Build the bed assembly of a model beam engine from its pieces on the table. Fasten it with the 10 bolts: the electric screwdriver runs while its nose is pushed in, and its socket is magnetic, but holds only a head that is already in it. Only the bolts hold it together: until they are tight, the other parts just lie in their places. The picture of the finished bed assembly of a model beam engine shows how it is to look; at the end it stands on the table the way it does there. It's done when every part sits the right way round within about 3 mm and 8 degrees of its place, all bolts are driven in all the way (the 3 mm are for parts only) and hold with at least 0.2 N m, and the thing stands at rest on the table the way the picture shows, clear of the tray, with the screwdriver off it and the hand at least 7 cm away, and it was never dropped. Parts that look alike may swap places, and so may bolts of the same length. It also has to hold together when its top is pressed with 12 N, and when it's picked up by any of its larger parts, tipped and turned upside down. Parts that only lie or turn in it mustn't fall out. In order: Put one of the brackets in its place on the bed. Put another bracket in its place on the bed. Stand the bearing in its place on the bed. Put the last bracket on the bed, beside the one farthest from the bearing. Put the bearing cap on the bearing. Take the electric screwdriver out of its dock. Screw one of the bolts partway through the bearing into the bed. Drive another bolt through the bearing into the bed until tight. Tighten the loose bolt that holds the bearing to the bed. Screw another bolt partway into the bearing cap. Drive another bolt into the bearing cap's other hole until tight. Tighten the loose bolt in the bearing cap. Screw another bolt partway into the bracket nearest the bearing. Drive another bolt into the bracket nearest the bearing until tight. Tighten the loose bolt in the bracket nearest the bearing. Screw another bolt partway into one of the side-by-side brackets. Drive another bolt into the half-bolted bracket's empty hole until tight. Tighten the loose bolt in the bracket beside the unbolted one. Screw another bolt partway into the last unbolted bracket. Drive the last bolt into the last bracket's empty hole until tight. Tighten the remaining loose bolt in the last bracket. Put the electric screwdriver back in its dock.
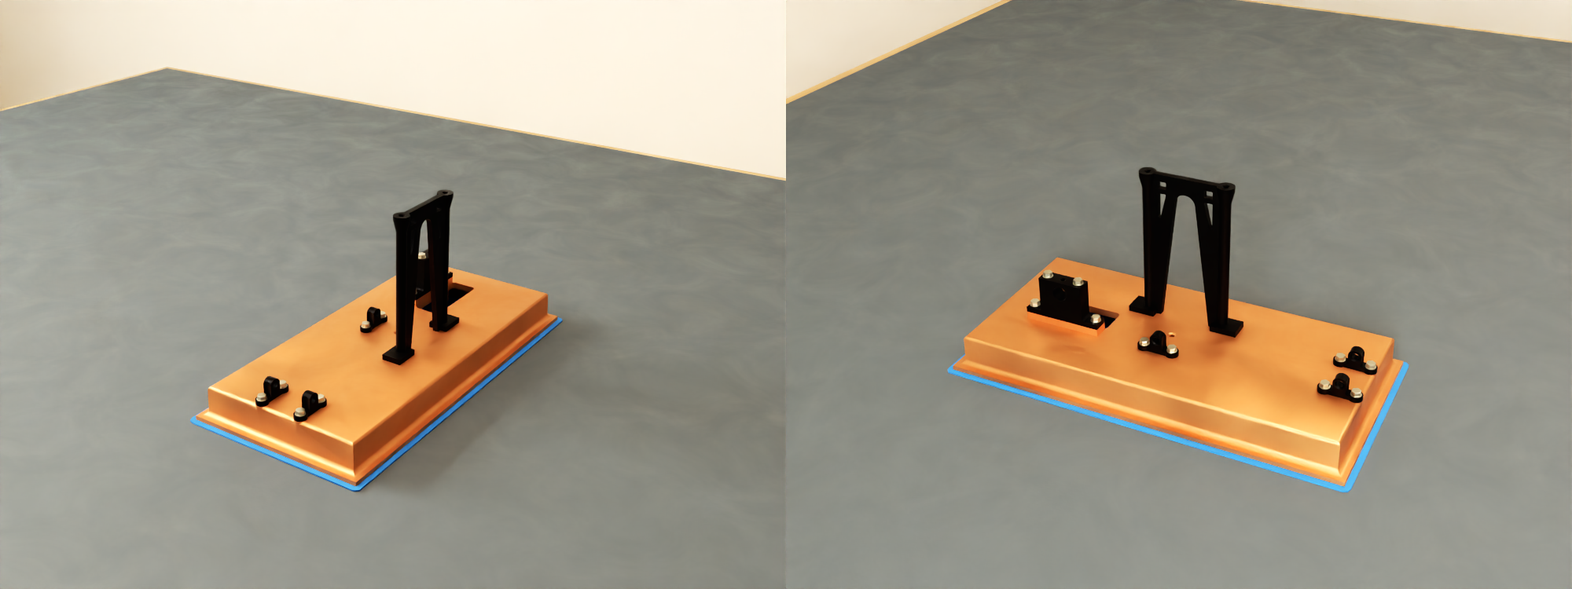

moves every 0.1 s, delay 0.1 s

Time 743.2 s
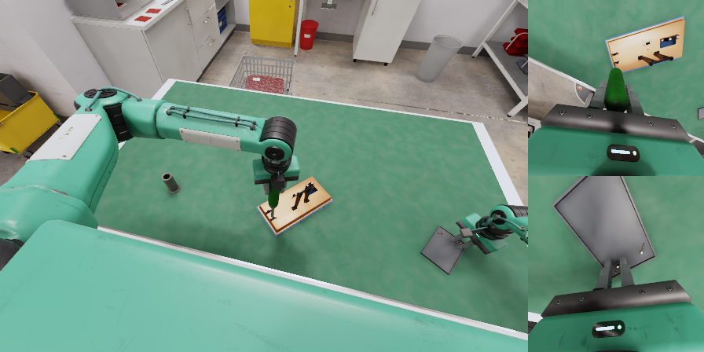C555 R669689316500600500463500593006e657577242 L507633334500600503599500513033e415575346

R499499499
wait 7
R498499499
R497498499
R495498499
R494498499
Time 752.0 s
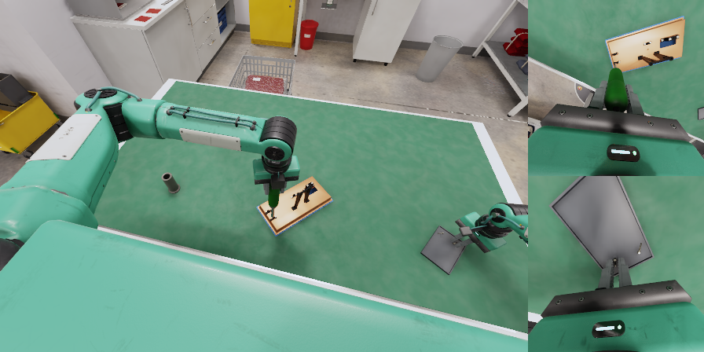C555 R669688316500600500463500593010e657577242 L507633334500600503599500513033e415575346

R499487500
R499490500
R499493500
hold
hold
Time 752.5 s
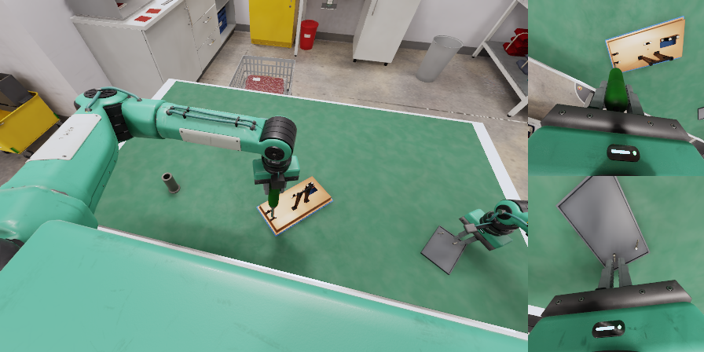C555 R669684317500600500463500593010e658575241 L507633334500600503599500513033e415575346

hold
hold
hold
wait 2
R499498499500501499503
R499498498500506499503
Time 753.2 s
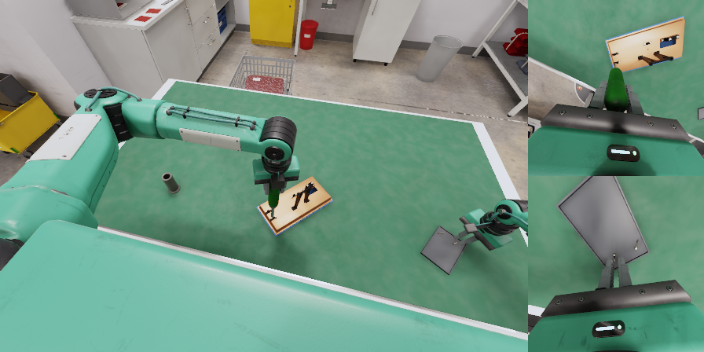C555 R669684317500600500463500593011e658575241 L507633334500600503599500513033e415575346

R499498498500513500495
R500498498500517500500
R500498498501518500500
R500498498501513500500
R499498499500506500500
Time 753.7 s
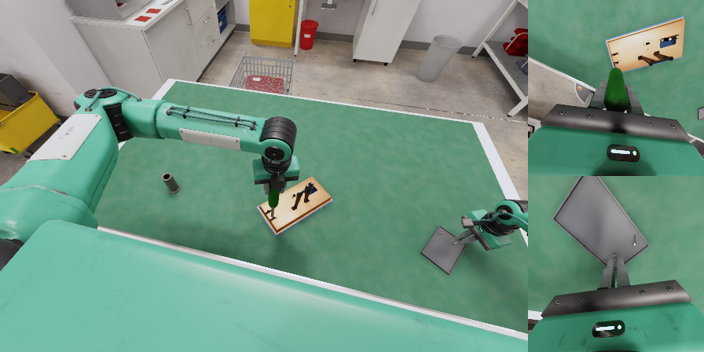C555 R669684316500600500487500599006e658575240 L507633334500600503599500513033e415575346

hold
hold
hold
hold
hold
R499498499
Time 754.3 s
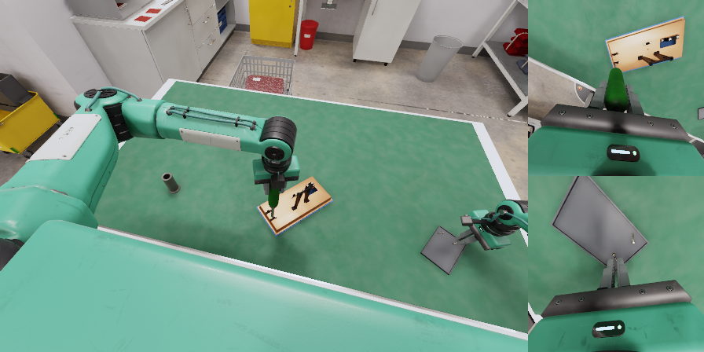C555 R669684316500600500490500599006e658575240 L507633334500600503599500513033e415575346

hold
hold
hold
hold
hold
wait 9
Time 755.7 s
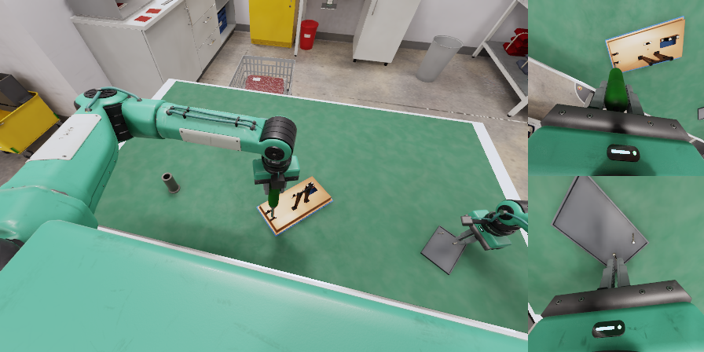C555 R669684316500600500490500599006e658575240 L507633334500600503599500513033e415575346

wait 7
R499499499500498500503
R499501499500493500500
R500502499500487500500
R500502500500485500500
R500502500501484500500
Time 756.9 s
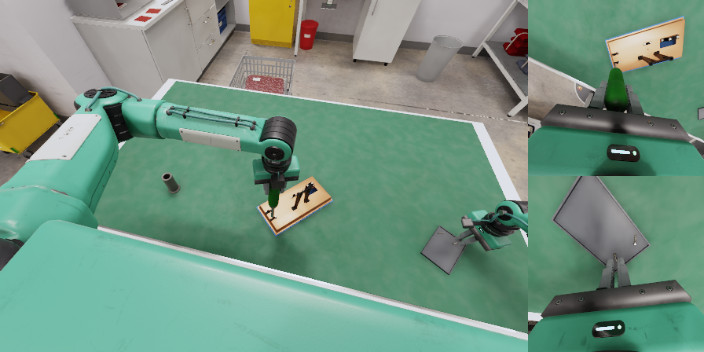C555 R670685316500600500477500597007e658576240 L507633334500600503599500513033e415575346

R499502500501484500500
R499502500500485499503
R499502500500485499500
R499502500500486500500
R499502499500492500500
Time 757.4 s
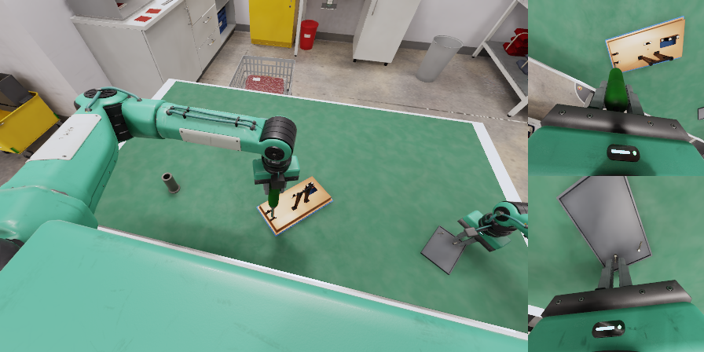C555 R670686316500600500451500587010e657577241 L507633334500600503599500513033e415575346

R498502499
R498502499
R499501499500500500500
R499501499
hold
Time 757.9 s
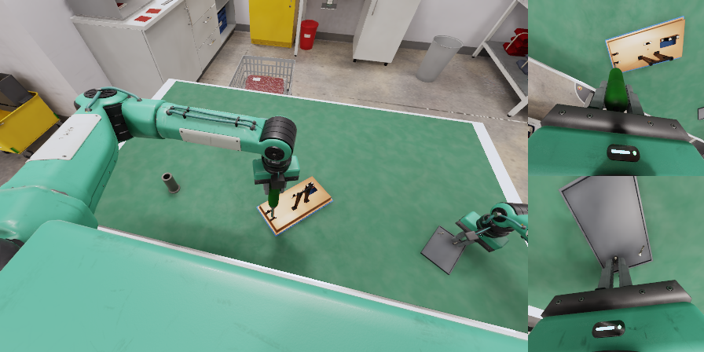C555 R669688316500600500447500585010e657578242 L507633334500600503599500513033e415575346

R499500499
R500500499
hold
R499500499
R499500499
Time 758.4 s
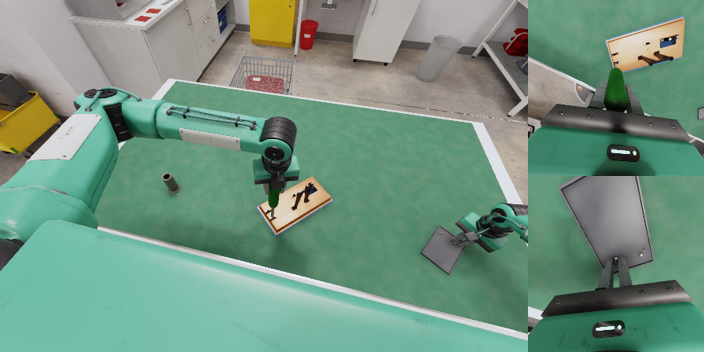C555 R670689316500600500447500585010e657578242 L507633334500600503599500513033e415575346

hold
R499498499
hold
hold
hold
hold
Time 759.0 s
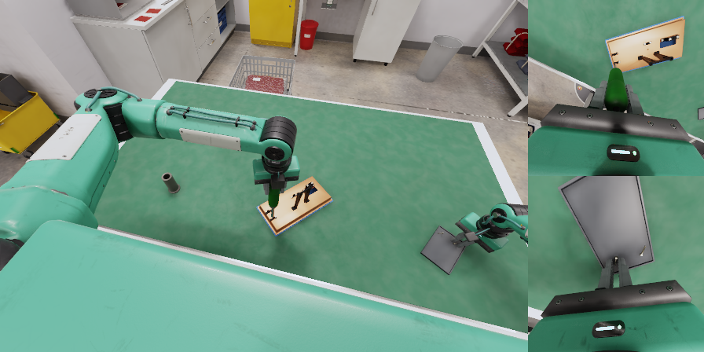C555 R670689316500600500447500585010e657578242 L507633334500600503599500513033e415575346

hold
hold
hold
R499499499500500500490
hold
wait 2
